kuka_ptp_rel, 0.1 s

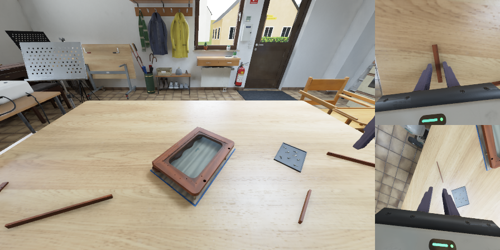R joints 149 69 -120 101 -66 112 -77, 369 -400 238, 0 0 -100, 95 30 0, 30. L joints 83 85 -81 72 89 -92 1, 383 636 21, 0 0 -100, 25 -97 0, 35. Torso joints 209. Base. Camera 159 0 438, 84 0 -55, 0 -100 0

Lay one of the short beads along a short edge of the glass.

L: PTP_REL {A1 -0.26, A2 0.05, A3 -0.11, A4 0.07, A5 0.10, A6 0.35, A7 0.03}
